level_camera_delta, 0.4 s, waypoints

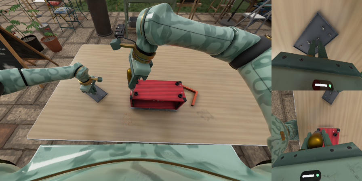R -22 298 241, -33 94 -4, -16 -1 99, 34. L -301 558 349, 0 100 0, -15 0 -99, 11. Base. Head 0 57. Camera 591, 0 84 54, 100 0 0

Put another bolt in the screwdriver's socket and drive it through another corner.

R499500501498500501490 L500501501500500500500 B499499500
